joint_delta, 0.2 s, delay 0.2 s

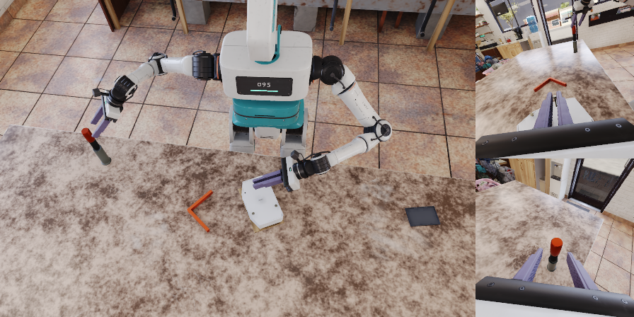R joints 131 132 -105 127 -141 92 51, 247 -692 997, 29 -65 -70, -92 -40 -1, 62. L joints 28 44 -47 117 -92 44 -47, 404 -13 899, 16 -90 -41, -99 -13 -9, 11. Torso joints 342. Base. Camera 1091 85 2176, -53 -12 -84, -11 99 -7

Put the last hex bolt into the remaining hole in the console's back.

R499501500499500499500500 L452420479419531448430489 B500500500
